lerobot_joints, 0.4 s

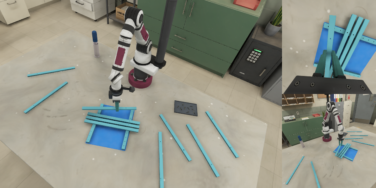R joints -8 29 121 -8 35 52, 330 51 66, -1 1 -100, 81 58 0, 17. Camera 809 436 902, -59 -30 -75, -54 84 9
{"j1.pos": -8.3, "j2.pos": 29.2, "j3.pos": 121.1, "j4.pos": -7.7, "j5.pos": 35.4, "j6.pos": 52.4, "grip.pos": 21}

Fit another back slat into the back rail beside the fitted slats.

{"j1.pos": -13.4, "j2.pos": 32.3, "j3.pos": 120.5, "j4.pos": -4.1, "j5.pos": 31.9, "j6.pos": 64.6, "grip.pos": 0}
